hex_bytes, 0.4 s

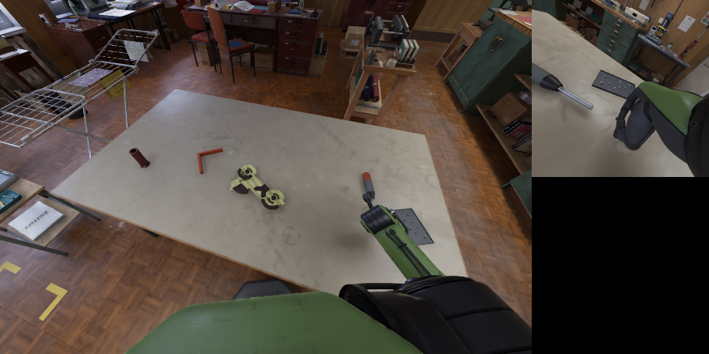R 429 657 232, 6 99 15, 100 -5 -7, 0, tips 18 41 106, 20 53 107, 7 45 64, -10 42 57. Base. Head -5 54. Camera 1458, 0 81 59, 100 0 0

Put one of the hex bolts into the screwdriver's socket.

A585A38269847D1730FFF800800800800800800800800800800800800800800800800800
